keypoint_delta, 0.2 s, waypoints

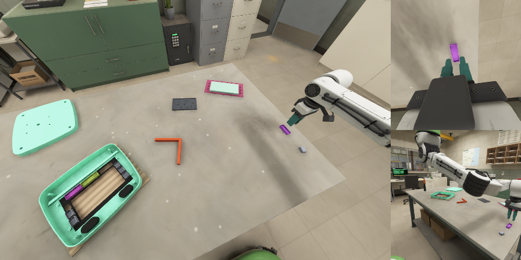R 476 516 395, 0 100 0, 93 0 37, 20. Base. Head -20 56. Camera 1350, 0 83 56, 100 0 0

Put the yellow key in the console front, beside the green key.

R506528502510500504490500496 B500500500
